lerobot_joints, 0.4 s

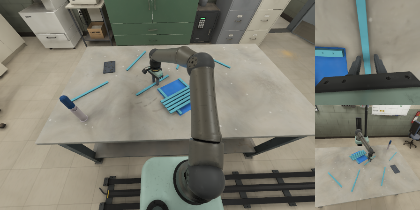R joints 7 62 40 68 -39 63 -95, 677 150 12, 0 0 -100, 77 64 0, 34. Torso joints 430. Base. Camera 4 149 670, 57 -1 -82, -2 -100 0
{"j1.pos": 7.2, "j2.pos": 61.9, "j3.pos": 39.6, "j4.pos": 68.3, "j5.pos": -39.1, "j6.pos": 63.0, "j7.pos": -95.3, "grip.pos": 31, "t1.pos": 429.7, "forward.pos": 0.0, "left.pos": 0.0, "turn_left.pos": 0.0}

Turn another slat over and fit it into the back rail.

{"j1.pos": 7.2, "j2.pos": 61.7, "j3.pos": 39.6, "j4.pos": 68.5, "j5.pos": -39.1, "j6.pos": 63.0, "j7.pos": -95.3, "grip.pos": 0, "t1.pos": 429.7, "forward.pos": 0.0, "left.pos": 0.0, "turn_left.pos": 0.0}
